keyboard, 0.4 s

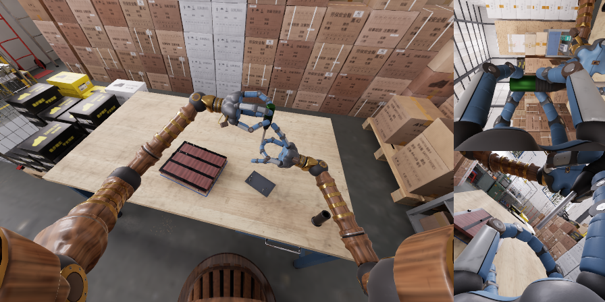R 157 576 514, -92 -20 33, 34 0 94, 0, tips 0 -8 162, 134 0 167, 0 8 162, -135 0 167. L 157 394 513, 96 1 -26, -20 70 -69, 40, tips 0 31 177, 31 2 177, -1 -28 177, -29 -1 177. Base. Head 0 50. Camera 835, 0 77 64, 100 0 0

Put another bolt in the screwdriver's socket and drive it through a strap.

L> d1 f2 s1 x15
